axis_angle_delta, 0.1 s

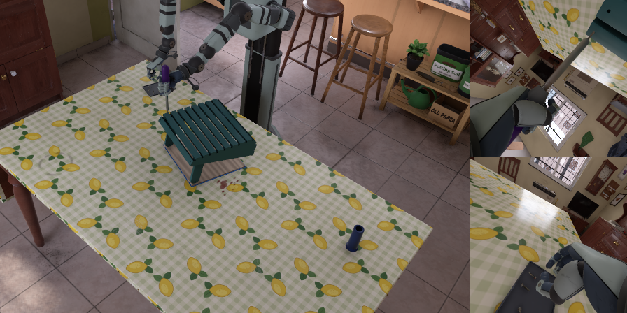R 517 -207 68, 16 30 -94, 93 -36 4, 3, tips 14 28 90, 15 51 92, 5 37 62, -8 34 55. L 798 165 320, 86 49 -15, -47 87 14, 0, tips 29 -52 87, 16 -29 60, 4 -28 59, -7 -25 56. Base. Camera 1823 1338 1449, -58 -44 -69, -65 75 7

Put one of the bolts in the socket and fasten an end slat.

right position: 0.0 0.0 0.0; thumb: 0.0 0.0 0.0; index: 0.0 0.0 0.0; middle: 0.0 -0.1 0.0; ring: 0.0 0.0 -0.1
left position: 0.1 -0.1 0.0; rotation: -0.76 0.64 0.03 0.2; thumb: 0.0 -0.1 -0.1; index: 0.1 -1.0 -1.1; middle: 0.0 -0.9 -1.1; ring: -0.1 -1.0 -1.2
base: 0.0 0.0 0.0
